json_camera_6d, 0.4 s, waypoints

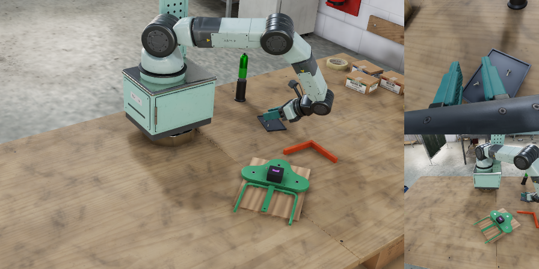R 252 -75 1916, -73 17 66, 56 -40 72, 30. Camera 1736, 5 -85 -52
{"arm": {"position": [0.252, -0.075, 1.916], "rotation": [-0.390, -0.899, -0.198, 0.561, -0.403, 0.723], "gripper": 0.030}}

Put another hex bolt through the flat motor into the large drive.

{"arm": {"position": [0.256, -0.070, 1.951], "rotation": [-0.312, -0.914, -0.260, 0.571, -0.399, 0.717], "gripper": 0.030}}
